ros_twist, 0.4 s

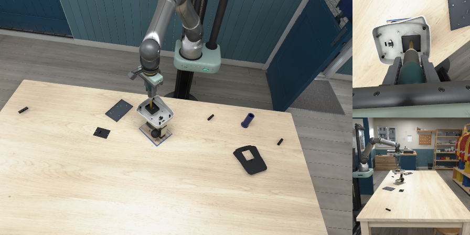R 593 -198 1089, 0 0 -100, -66 -75 0, 34. Base. Camera 1214 -102 1788, -57 4 -82, -7 99 9

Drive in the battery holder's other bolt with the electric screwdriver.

twist: {linear: {x: 0.000, y: 0.000, z: 0.000}, angular: {x: 0.00, y: 0.00, z: 0.00}}
gripper: {position: 0.024}
cmd_vel: {linear: {x: 0.000, y: 0.000}, angular: {z: 0.000}}
